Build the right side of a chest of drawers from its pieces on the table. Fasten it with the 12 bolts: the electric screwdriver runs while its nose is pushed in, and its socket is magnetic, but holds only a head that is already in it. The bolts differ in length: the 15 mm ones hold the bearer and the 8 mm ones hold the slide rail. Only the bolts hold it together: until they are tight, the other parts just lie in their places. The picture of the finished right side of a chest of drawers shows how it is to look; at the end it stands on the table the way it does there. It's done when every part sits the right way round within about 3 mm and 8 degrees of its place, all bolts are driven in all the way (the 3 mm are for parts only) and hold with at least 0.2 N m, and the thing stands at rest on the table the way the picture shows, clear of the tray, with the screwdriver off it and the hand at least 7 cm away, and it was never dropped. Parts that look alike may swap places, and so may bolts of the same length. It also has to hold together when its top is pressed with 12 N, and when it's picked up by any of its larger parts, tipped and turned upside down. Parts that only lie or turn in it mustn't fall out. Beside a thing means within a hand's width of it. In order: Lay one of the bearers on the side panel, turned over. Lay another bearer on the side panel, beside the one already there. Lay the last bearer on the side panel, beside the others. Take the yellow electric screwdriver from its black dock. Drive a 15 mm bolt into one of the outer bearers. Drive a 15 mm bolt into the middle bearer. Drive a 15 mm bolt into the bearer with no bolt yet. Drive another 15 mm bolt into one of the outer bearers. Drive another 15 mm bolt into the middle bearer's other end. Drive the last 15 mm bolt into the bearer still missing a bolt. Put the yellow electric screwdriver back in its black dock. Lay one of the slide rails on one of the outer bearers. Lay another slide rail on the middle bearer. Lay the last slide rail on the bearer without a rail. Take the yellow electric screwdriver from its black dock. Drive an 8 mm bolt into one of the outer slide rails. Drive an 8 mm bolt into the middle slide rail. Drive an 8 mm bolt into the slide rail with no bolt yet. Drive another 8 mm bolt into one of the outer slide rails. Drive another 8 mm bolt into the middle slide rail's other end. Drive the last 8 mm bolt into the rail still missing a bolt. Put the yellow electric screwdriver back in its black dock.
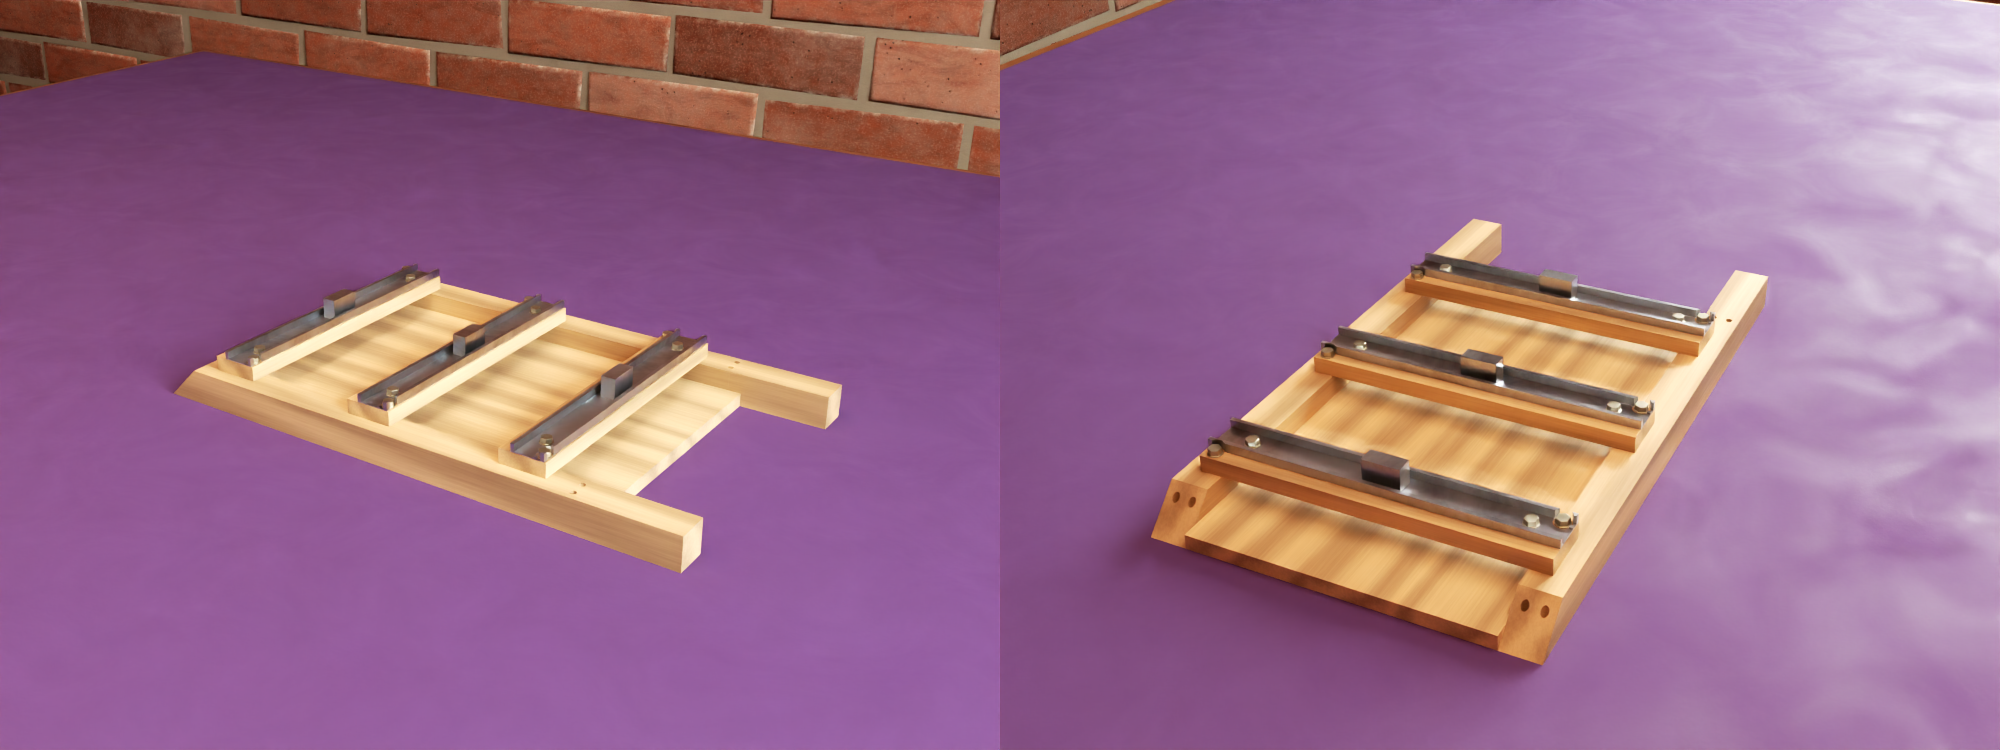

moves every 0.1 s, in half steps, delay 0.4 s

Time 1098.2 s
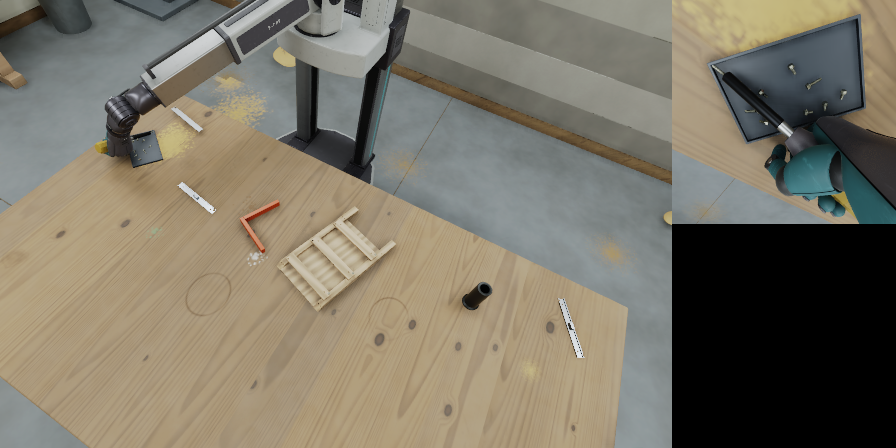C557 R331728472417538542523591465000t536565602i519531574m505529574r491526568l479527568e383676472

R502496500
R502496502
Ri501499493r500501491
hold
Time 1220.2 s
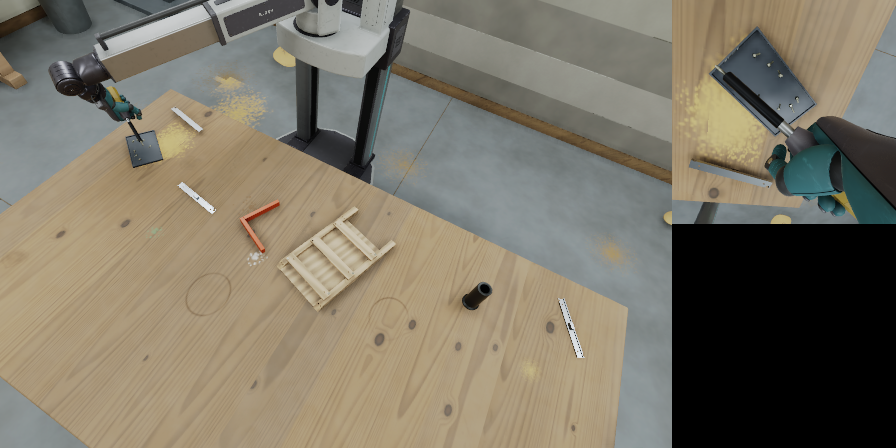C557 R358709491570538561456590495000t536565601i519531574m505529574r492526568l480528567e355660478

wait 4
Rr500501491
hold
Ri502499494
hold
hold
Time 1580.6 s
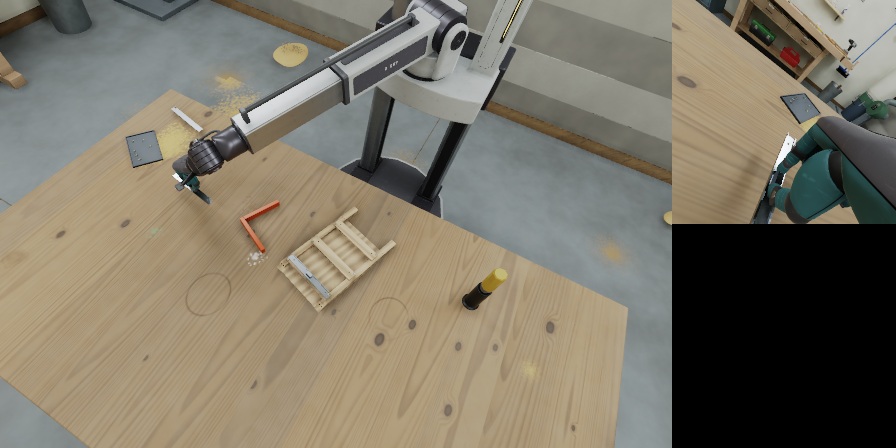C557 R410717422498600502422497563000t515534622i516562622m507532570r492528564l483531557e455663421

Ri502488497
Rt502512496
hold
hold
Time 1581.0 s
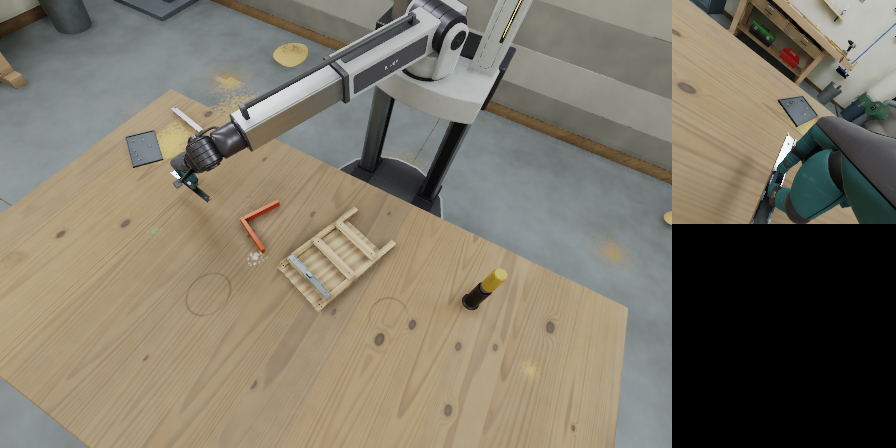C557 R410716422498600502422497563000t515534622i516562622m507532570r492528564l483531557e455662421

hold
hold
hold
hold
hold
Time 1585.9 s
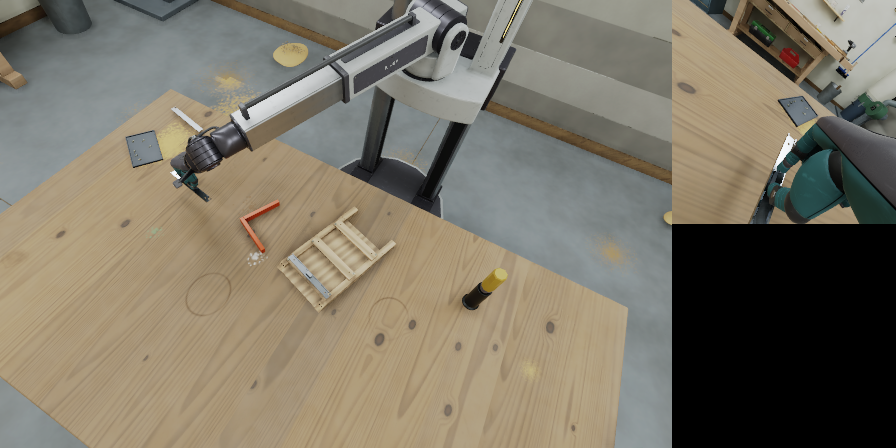C557 R410716422498600502422497563000t515534622i516562622m507532570r492528564l483531557e456662420

R590486459500504498500
R590486459
R588486459500504498500
R588488459500504498500
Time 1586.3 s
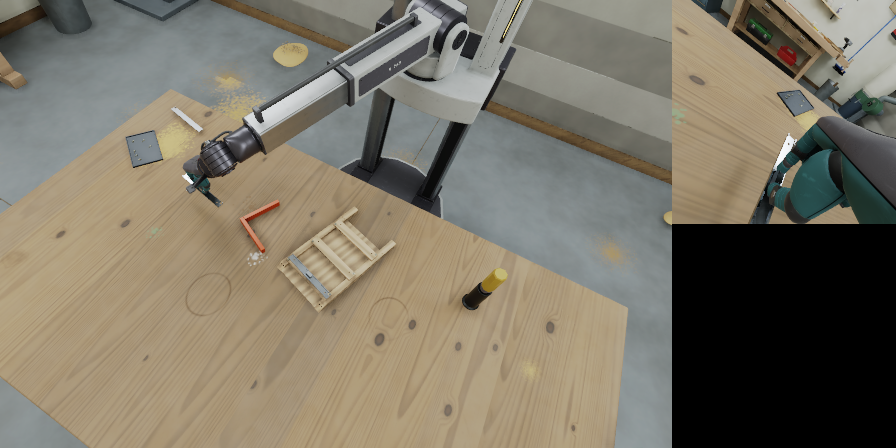C557 R424713415497600502424497565000t515534622i516562622m507532570r492528564l483531557e470660414

R588490457500504498500
R590494459500504498500
R590498459500504498500
R592502456500504498500
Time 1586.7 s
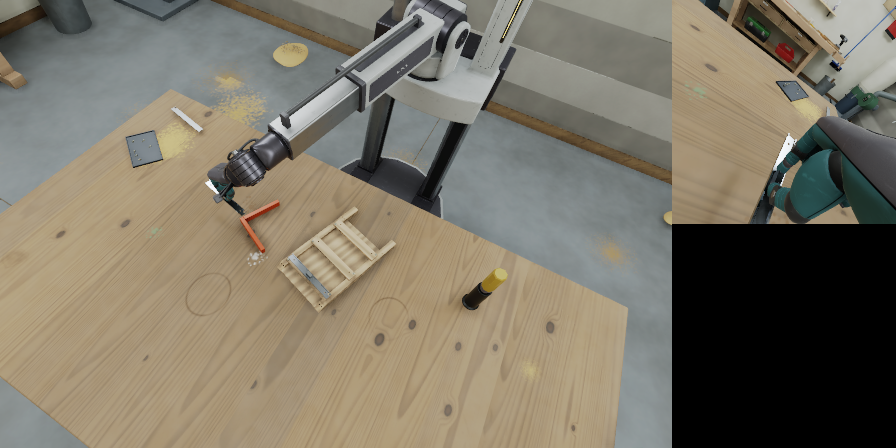C557 R443710407497600502426497567000t515534622i516562622m507532570r492528564l483531557e487657407

R591504454500504496500
R587506455
R585508455500504498500
R587510455500504498500
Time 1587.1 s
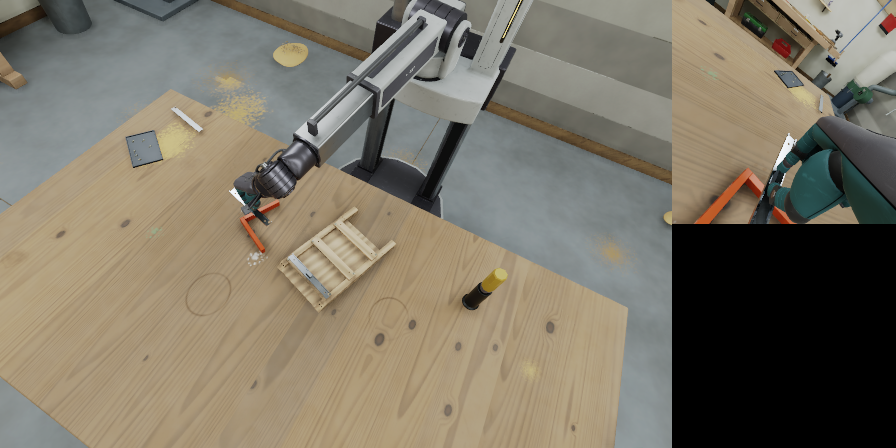C557 R462709398498600502427497569000t515534622i516562622m507532570r492528564l483531557e503656400

R588514457500504498500i501488497
R586516459
R582518459500504496500
R580520459
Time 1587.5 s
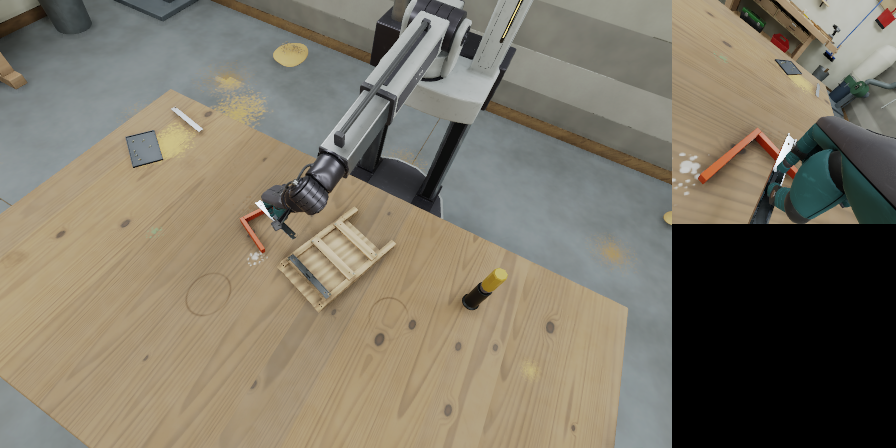C557 R481710389499600502429498571000t515534622i516562622m507532570r492528564l483531557e519657391

R580522457500504498500
R574524462
R564526466500502498500
R547526477
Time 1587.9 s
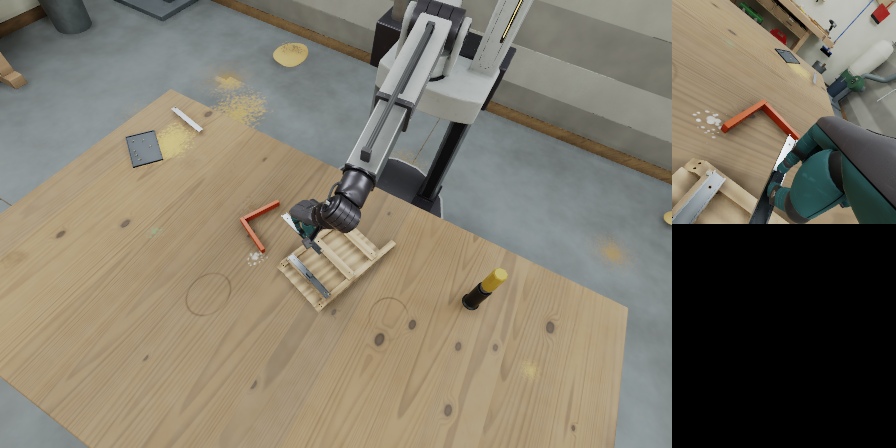C557 R500714380500600502431498573000t516535622i516562622m507532570r492528564l483531557e533660383

R531526486500502498500
R514518495
R504508498
hold
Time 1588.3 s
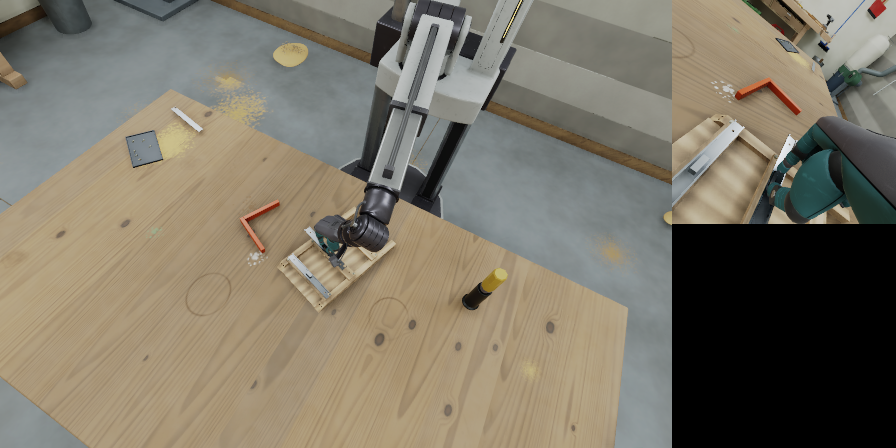C557 R515719372500600502433498574000t516535622i516562622m507532570r492528564l483531557e544665376

R498500500
hold
hold
hold
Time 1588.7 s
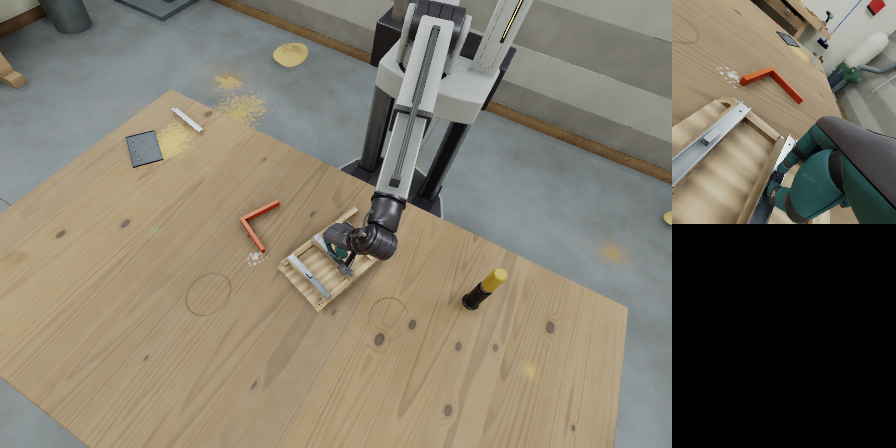C557 R518722371500600502433499574000t516535622i516562622m507532570r492528564l483531557e546667375

Rt501512495
hold
hold
hold
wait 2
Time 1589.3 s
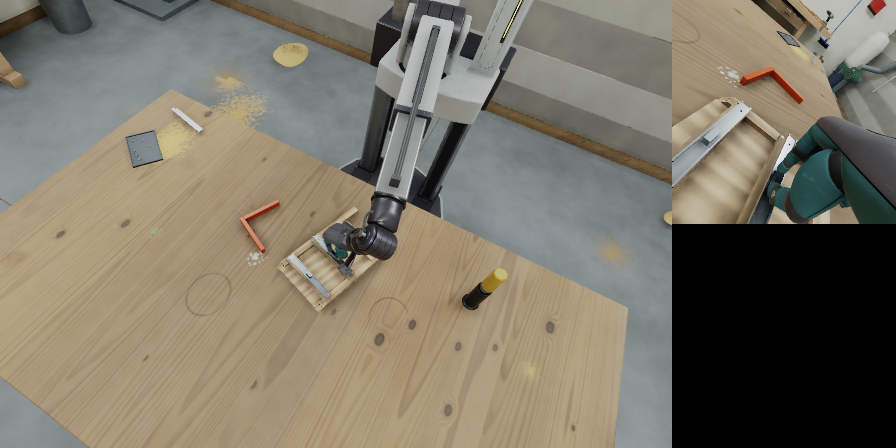C557 R518722371500600502433499574000t515535622i516563622m507532570r492528564l483531557e546667376

hold
hold
Rt501512496
hold
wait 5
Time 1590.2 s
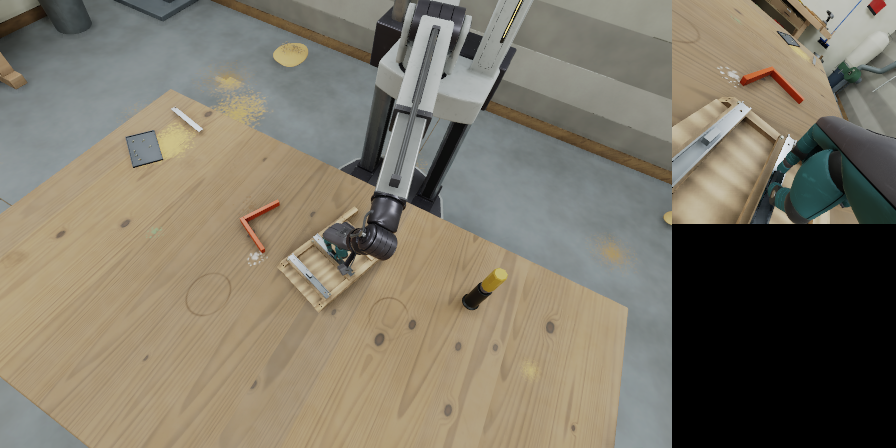C557 R518722371500600502433499574000t515535622i516563622m507532570r492528564l483531557e546667376

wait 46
Rt501512496
hold
hold
hold
hold
hold
hold
hold
hold
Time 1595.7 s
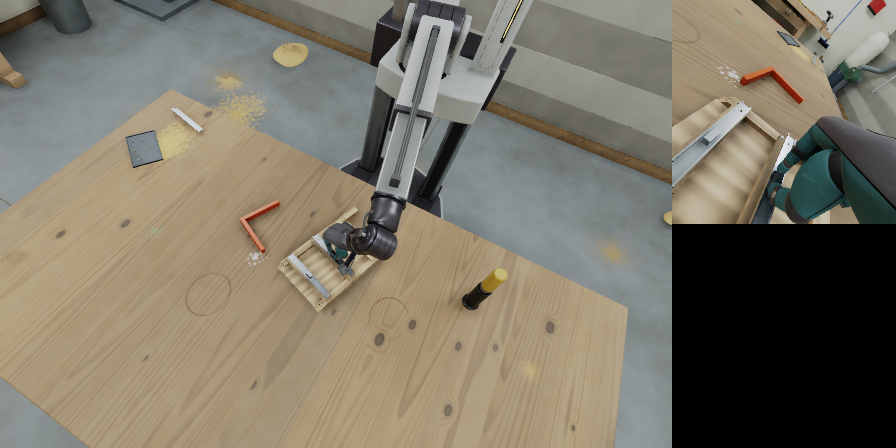C557 R518722371500600502433499574000t515535622i516563622m507532570r492528564l483531557e546667376

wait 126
R500502500
R500502498500498498500
R500502498
R500502498
hold
R500502500
hold
hold
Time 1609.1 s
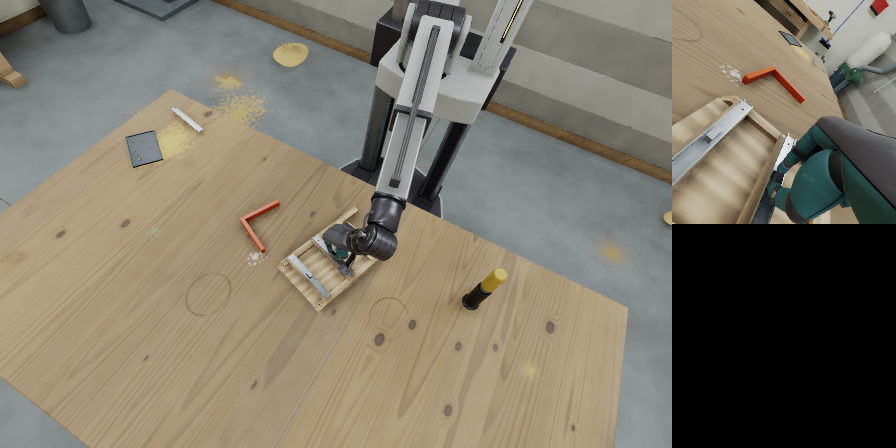C557 R518723371501600502432499574000t515535622i516563622m507532570r492528564l483531557e546667375

R498500500
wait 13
R498500500502500500500
hold
R498502500502500502500
Rt502512496
R500504498
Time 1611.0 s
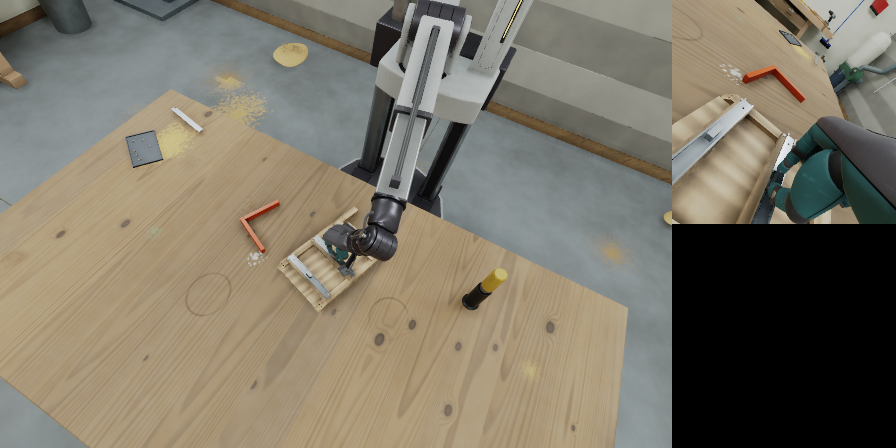C557 R518723371501600502432499574000t515535622i516563622m507532570r492528564l483531557e546668375

R500504498
R498504498
R496504500
R498500500
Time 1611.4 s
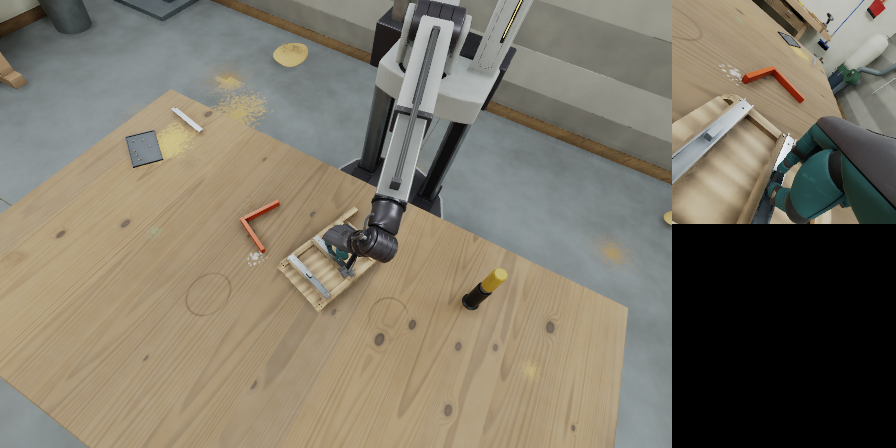C557 R518724371500600503433498574000t515535622i516563622m507532570r492528564l483531557e546669375

hold
hold
hold
hold
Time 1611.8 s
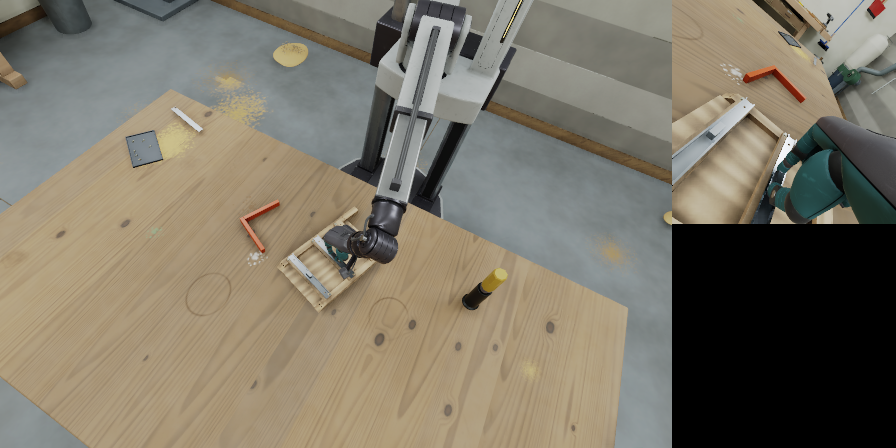C557 R518724371500600503432498574000t515535622i516563622m507532570r492528564l483531557e546669374

hold
hold
hold
hold
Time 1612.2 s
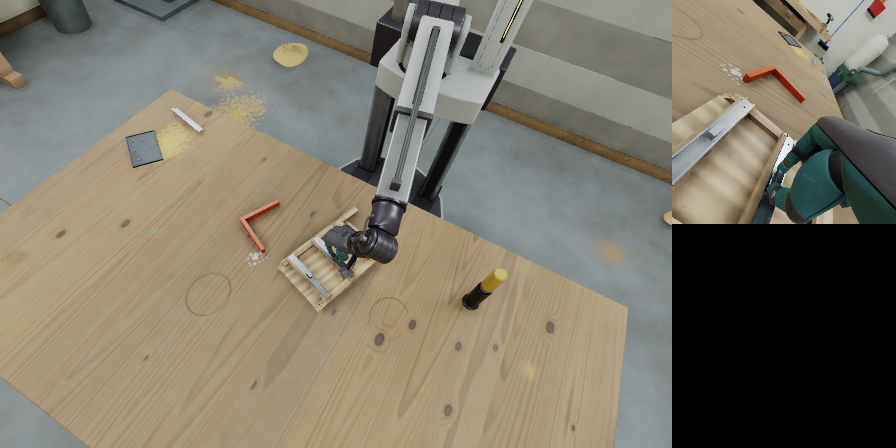C557 R519724371500600503432498574000t515535622i516563622m507532570r492528564l483531557e546669374

hold
hold
hold
hold
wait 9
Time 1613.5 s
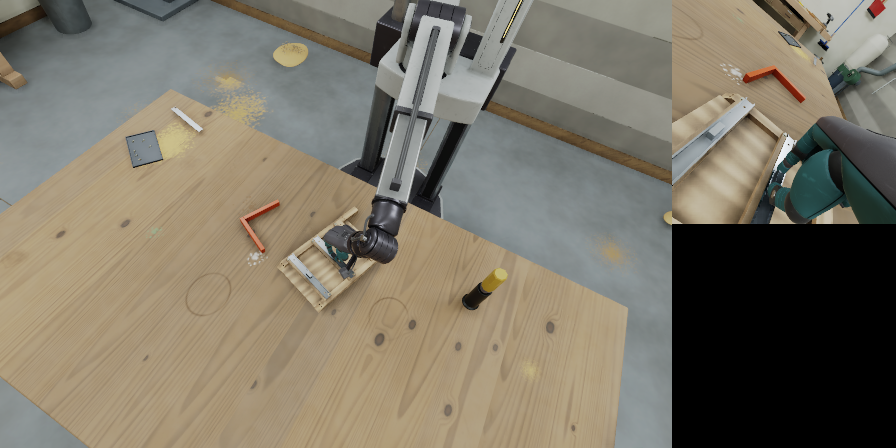C557 R519724371500600503432498574000t515535622i516563622m507532570r492528564l483531557e546669374

hold
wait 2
Rt501512495
hold
hold
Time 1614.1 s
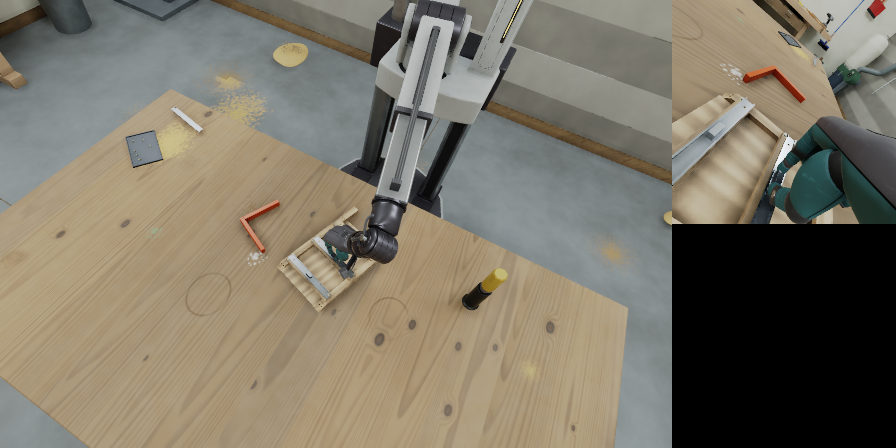C557 R519724371500600503432498574000t515535622i516563622m507532570r492528564l483531557e546669374

Rt501512496i502488497
hold
hold
hold
hold
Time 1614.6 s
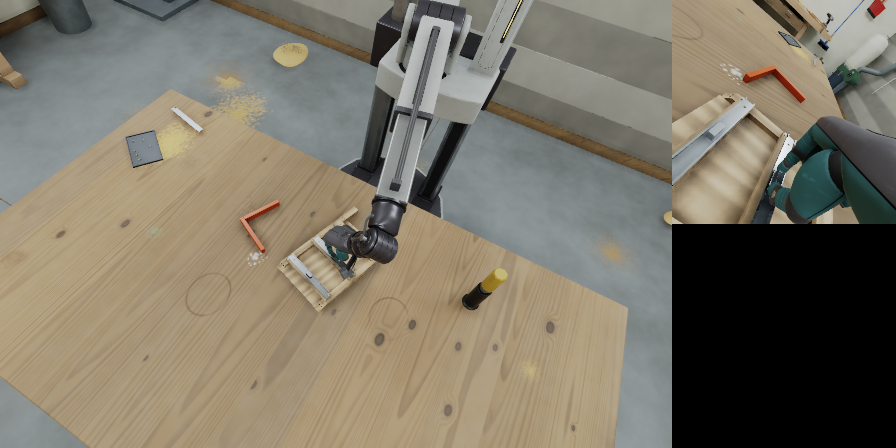C557 R519724371500600503432498574000t515535621i516563622m507532570r492528564l483531557e546669374

hold
hold
hold
hold
hold
